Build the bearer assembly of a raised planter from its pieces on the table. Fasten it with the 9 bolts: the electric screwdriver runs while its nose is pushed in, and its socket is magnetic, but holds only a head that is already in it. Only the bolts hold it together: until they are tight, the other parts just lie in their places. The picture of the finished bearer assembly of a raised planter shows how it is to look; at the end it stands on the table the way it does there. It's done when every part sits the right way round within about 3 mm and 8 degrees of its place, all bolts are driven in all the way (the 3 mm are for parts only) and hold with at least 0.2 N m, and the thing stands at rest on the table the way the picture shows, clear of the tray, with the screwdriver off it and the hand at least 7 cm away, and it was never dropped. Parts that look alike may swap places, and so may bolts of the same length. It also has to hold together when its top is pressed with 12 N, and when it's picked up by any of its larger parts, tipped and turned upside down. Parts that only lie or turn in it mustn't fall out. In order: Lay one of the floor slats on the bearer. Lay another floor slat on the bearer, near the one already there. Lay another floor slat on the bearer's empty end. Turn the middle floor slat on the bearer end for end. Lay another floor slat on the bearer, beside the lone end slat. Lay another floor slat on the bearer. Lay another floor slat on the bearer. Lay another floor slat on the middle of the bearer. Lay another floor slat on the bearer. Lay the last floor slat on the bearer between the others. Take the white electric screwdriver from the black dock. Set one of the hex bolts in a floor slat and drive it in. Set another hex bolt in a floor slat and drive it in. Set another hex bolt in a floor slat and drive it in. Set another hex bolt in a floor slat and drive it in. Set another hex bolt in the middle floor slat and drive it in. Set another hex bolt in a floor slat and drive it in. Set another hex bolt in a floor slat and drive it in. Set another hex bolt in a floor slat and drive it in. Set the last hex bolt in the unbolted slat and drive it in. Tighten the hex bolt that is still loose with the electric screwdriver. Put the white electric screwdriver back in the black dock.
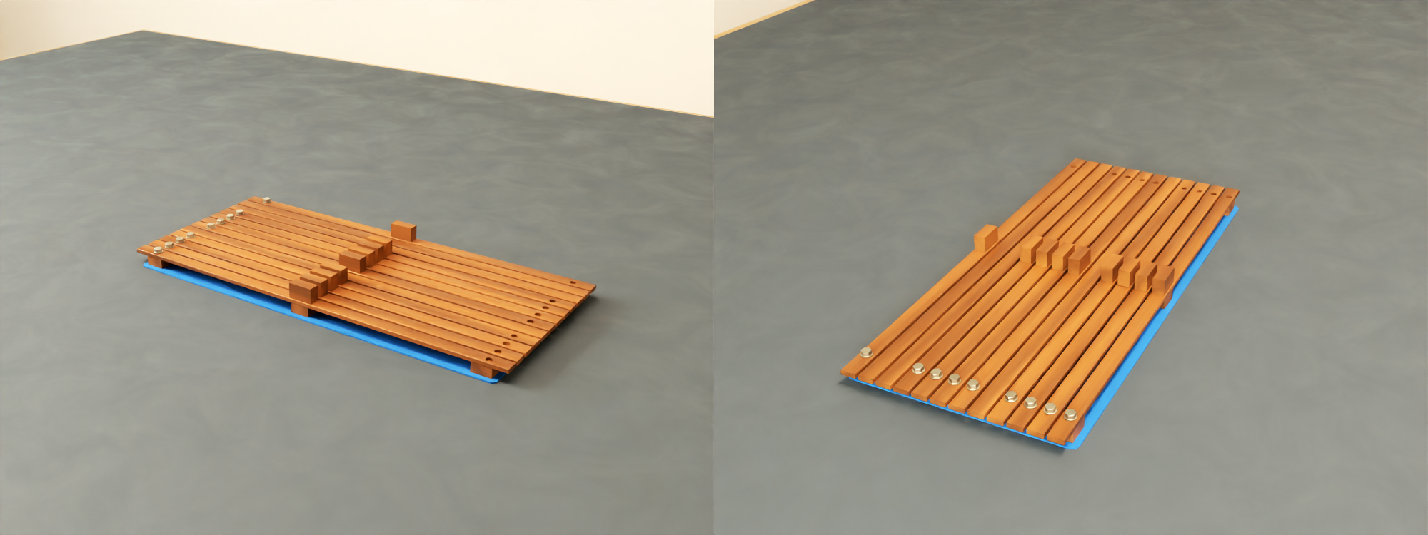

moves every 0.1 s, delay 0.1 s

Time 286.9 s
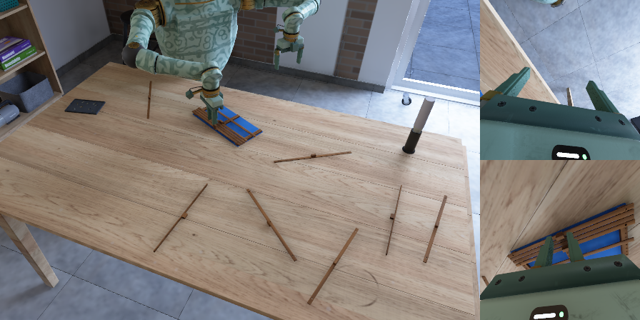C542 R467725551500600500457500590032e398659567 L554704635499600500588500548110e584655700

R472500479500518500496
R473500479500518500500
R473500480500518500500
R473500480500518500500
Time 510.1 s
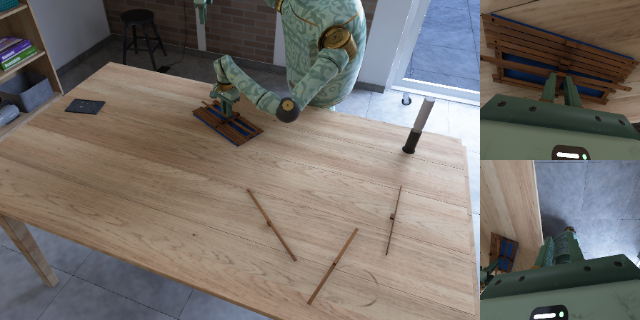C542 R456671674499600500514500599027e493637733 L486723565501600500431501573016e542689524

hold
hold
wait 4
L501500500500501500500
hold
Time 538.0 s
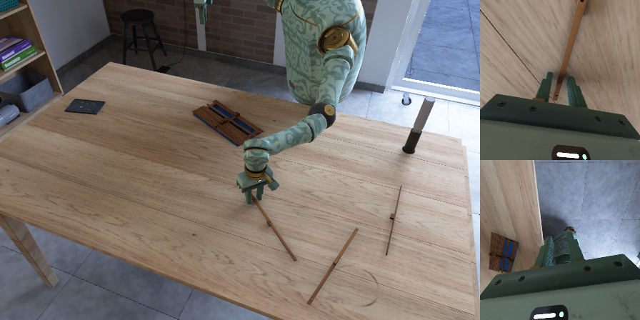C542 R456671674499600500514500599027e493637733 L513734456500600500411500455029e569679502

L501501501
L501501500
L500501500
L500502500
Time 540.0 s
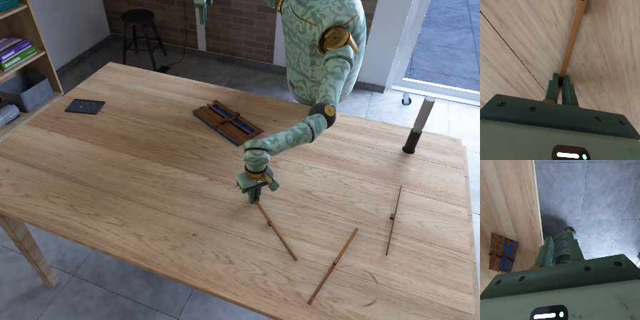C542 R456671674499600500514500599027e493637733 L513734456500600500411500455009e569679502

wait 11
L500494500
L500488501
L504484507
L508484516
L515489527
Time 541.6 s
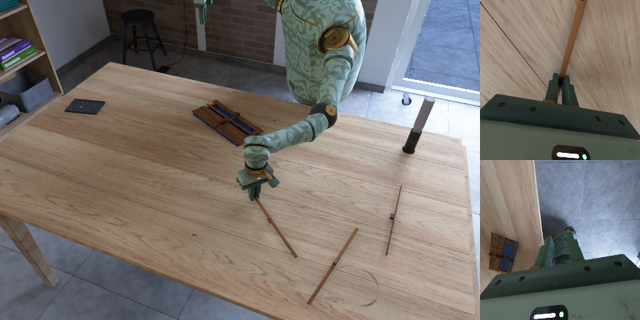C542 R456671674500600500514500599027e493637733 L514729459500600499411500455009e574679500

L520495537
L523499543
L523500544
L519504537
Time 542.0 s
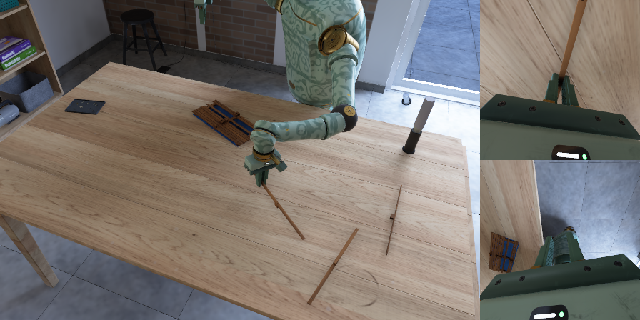C542 R456671674500600500514500599027e493637733 L522728474500600499411499455009e592677497

L513509526
L507512515
L503513506
L501508501
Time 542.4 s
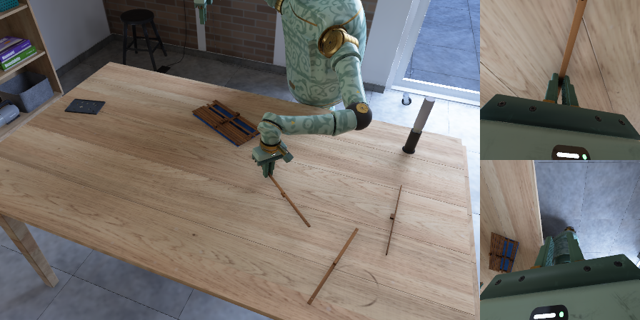C542 R456671674500600500514500599027e493637733 L526732483500600500411500455009e597676497

hold
L500500500
hold
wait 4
L501501500
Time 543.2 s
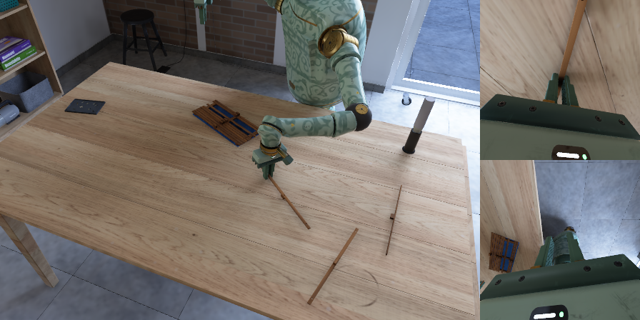C542 R456671674499600500514500599027e493637733 L526733483500600500411500455009e597677497

L501502500
hold
L500501500
L500501500
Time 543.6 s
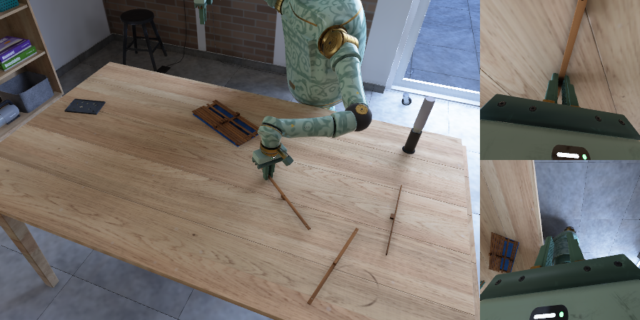C542 R456671674499600500514500599027e493637733 L526734483500600500411500455009e597677498

L500502500
hold
L501501501
L501501500
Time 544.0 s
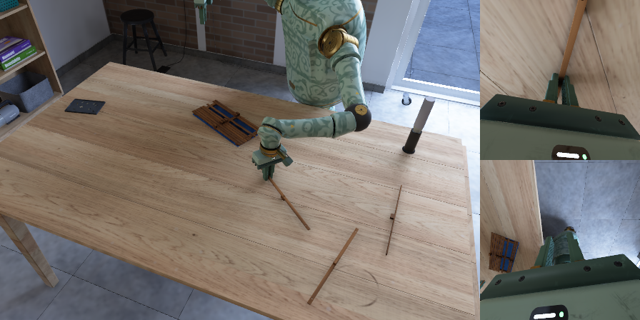C542 R456671674499600500514500599027e493637733 L526734483500600500411500455009e597677498

L500499500
hold
hold
L501500500
hold
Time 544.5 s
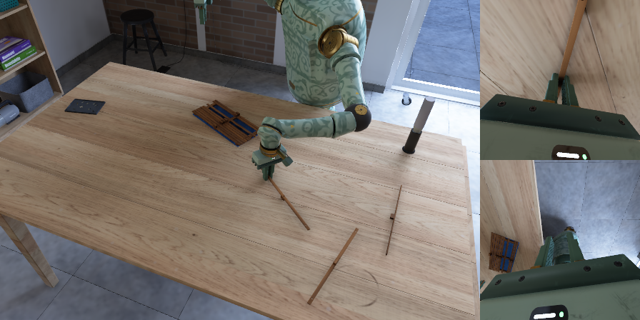C542 R456671674499600500514500599027e493637733 L526734483500600500411500455009e597677498

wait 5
L501499501500500500521
hold
L500499500
hold
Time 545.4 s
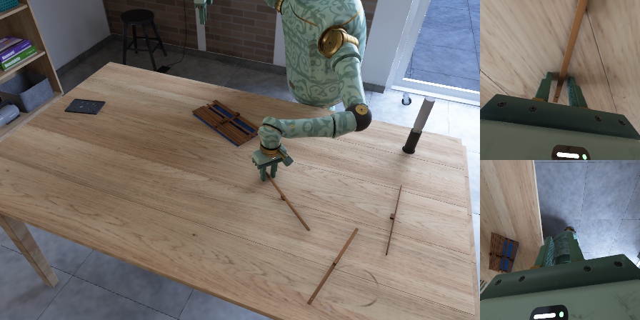C542 R456671674499600500514500599027e493637733 L526734483500600500411500455030e597677498

L500500500
hold
hold
hold
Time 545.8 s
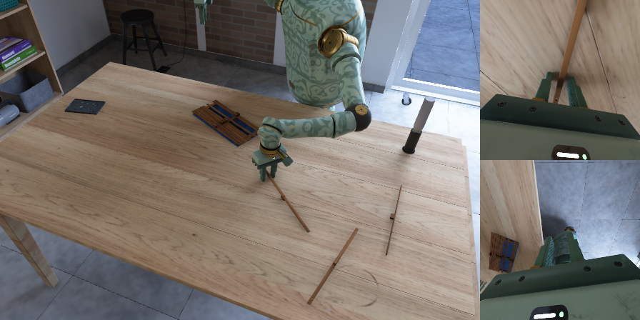C542 R456671674499600500514500599027e493637733 L526734483500600500411500455030e597677498

hold
hold
hold
hold
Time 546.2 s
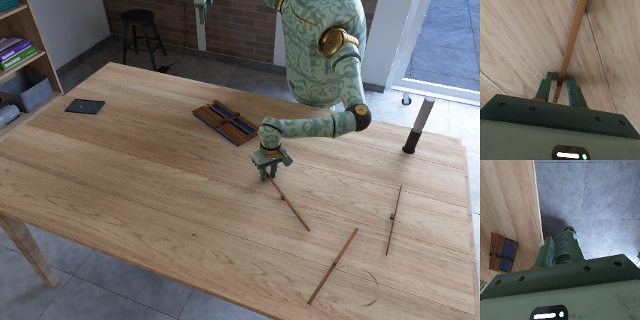C542 R456671674499600500514500599027e493637733 L526734483500600500411500455030e597677498

hold
hold
hold
hold
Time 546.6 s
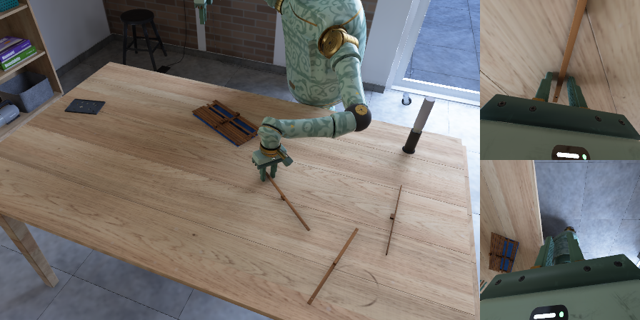C542 R456671674499600500514500599027e493637733 L526734483500600500411500455030e597677498

hold
hold
hold
hold
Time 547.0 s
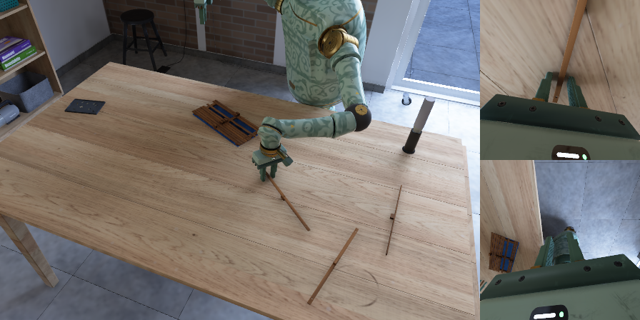C542 R456671674499600500514500599027e493637733 L526734483500600500411500455030e597677498

hold
hold
L501499500
L501493500
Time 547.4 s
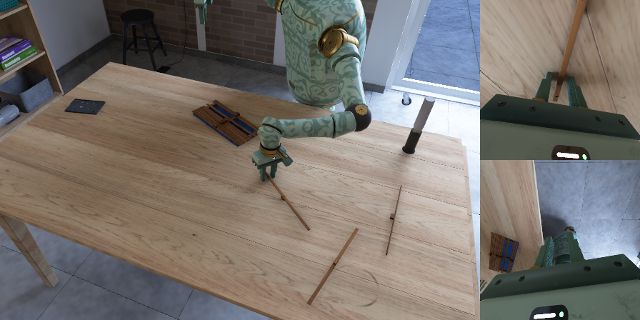C542 R456671674499600500514500599027e493637733 L526734483500600500411500455030e597677498

L500485500
L501481498500505500500
L502481494500511500500
L503486491500515500500
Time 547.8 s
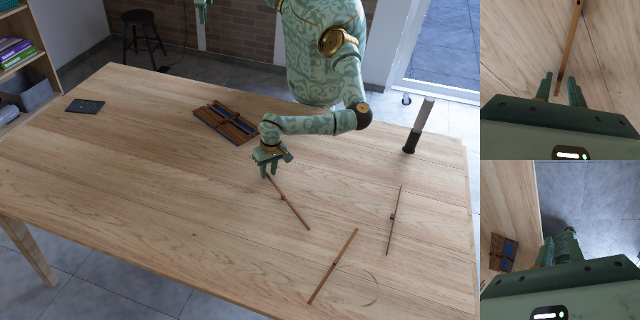C542 R456671674499600500514500599027e493637733 L526728482500600500408500460030e597674497

L503492490500517500500
L503495489500518500500
L503496489500519500500
L504496489500518500500
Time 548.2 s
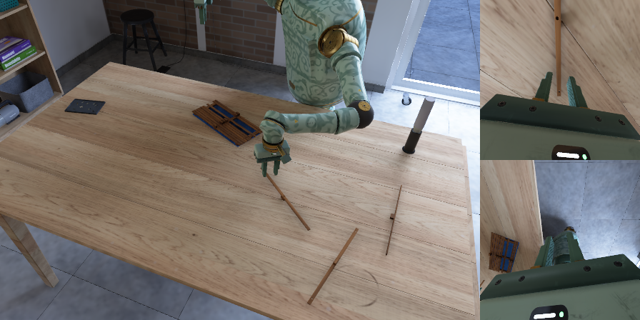C542 R456671674499600500514500599027e493637733 L527725478500600500401500484030e597673496

L504496489500518500500
L504496489500518500500
L504496490500518500500
L504496490499519500500
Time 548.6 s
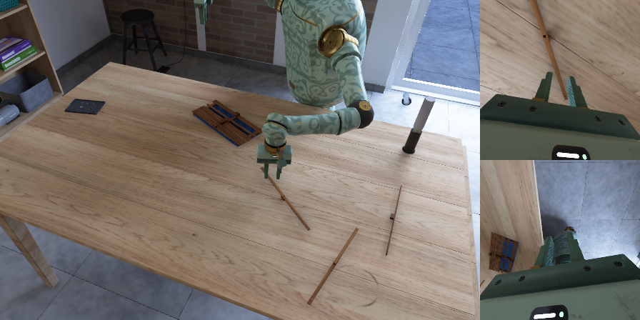C542 R456671674499600500514500599027e493637733 L529724473500600500401500512030e597673496

L504496489499519500500
L503495489500518500500
L503495489500518500504
L503496489500518500500
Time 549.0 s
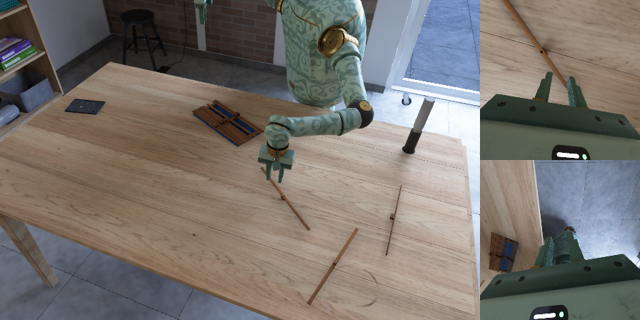C542 R456671674499600500514500599027e493637733 L530722468500600500409500542033e597673496

L504496489500518500500
L504496489500518500500
L504496489499518500500
L504496489499518500500
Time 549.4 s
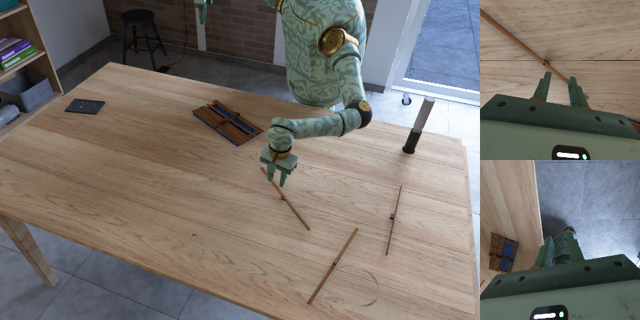C542 R456671674499600500514500599027e493637733 L531720464500600500422500562034e596674496

L503496490500518500500
L503496490500519500503
L503497490500518500500
L503502491500516500495
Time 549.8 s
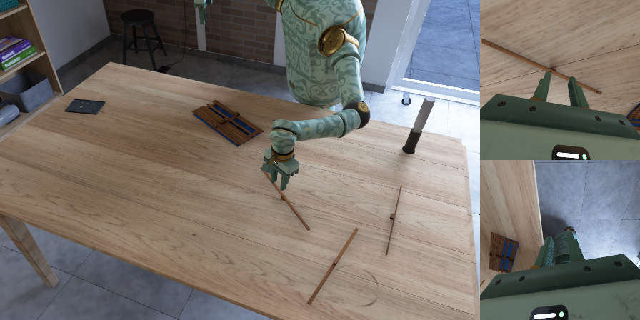C542 R456671674499600500514500599027e493637733 L533719459500600500444500583037e594674497

L503508492500513500500
L502512495500508501500
L501513499e499510503
L500508500499500500500
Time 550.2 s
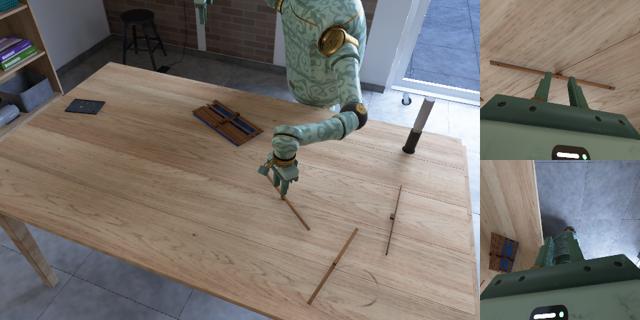C542 R456671674499600500514500599027e493637733 L533723456499600500455500589032e593677498

L500503500
hold
hold
hold
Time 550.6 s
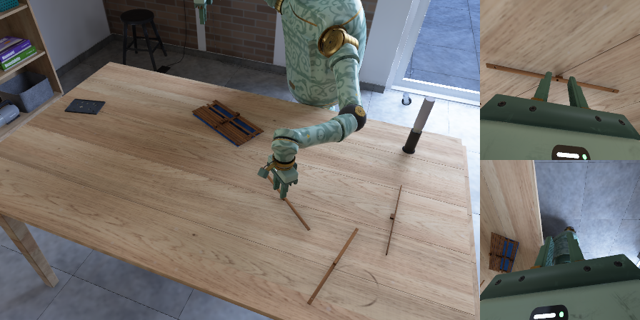C542 R456671674499600500514500599027e493637733 L533724456500600499455500589032e593678498

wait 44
L501504501
L501510501
L500514501
L500513501
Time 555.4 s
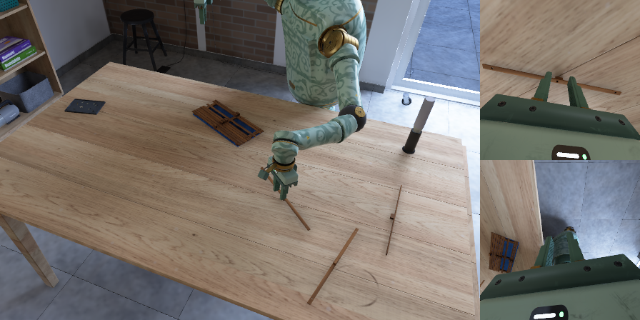C542 R456671674499600500514500599027e493637733 L533728457500600500455500589032e593680498

L501512501
L501511501
L502507502
L504503503
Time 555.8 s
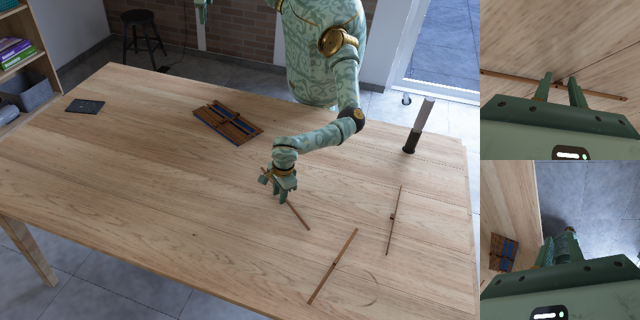C542 R456671674499600500514500599027e493637733 L534733457500600500455500589032e593682499

L506500503
L507499503
L507499503
L507500503
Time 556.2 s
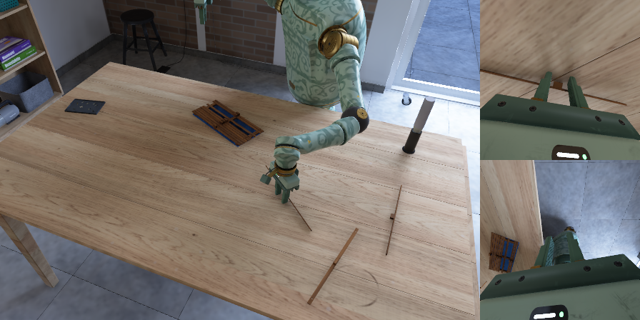C542 R456671674499600500514500599027e493637733 L536733458500600499455501589032e597681499

L506500503
L506499503
L507499503
L507499503
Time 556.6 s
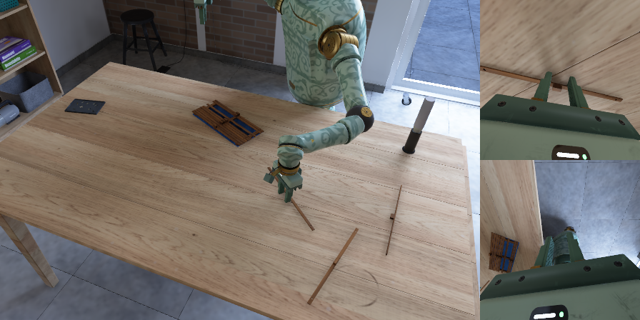C542 R456671674499600500514500599027e493637733 L539733460500600499455501589032e601679499

L506500503
L506499503
L507499503
L507500503
